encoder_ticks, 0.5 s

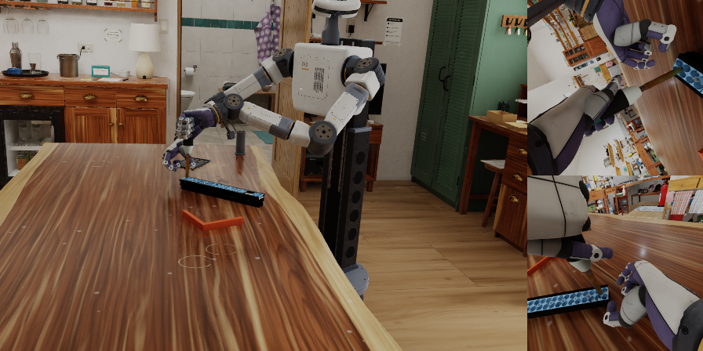R joints 51 26 -61 70 61 -31 51, 701 -43 56, 4 71 -70, 100 -6 0, 21, tips 17 21 106, 17 72 107, 7 43 74, -10 41 66, -21 39 60. L joints 50 8 -50 81 -2 -54 -34, 747 19 187, 82 43 -38, -43 90 9, 0, tips 65 -96 78, 21 -34 83, 5 -30 72, -11 -28 64, -27 -29 59. Torso joints 664. Base. Camera 1687 1488 574, -64 -72 -28, -76 65 5
2629,2342,1356,2841,2740,1698,2630,21,17,21,106,17,72,107,7,43,74,-10,41,66,-21,39,60,2617,2139,1481,2965,2020,1437,1656,0,65,-96,78,21,-34,83,5,-30,72,-11,-28,64,-27,-29,59,664,0,0,2048

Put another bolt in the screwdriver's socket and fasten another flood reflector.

2628,2343,1356,2842,2739,1698,2630,22,17,21,106,16,72,107,7,43,74,-10,41,65,-21,40,59,2620,2132,1481,2956,2020,1437,1656,0,65,-95,80,21,-34,79,5,-33,66,-11,-30,60,-27,-30,58,664,0,0,2048
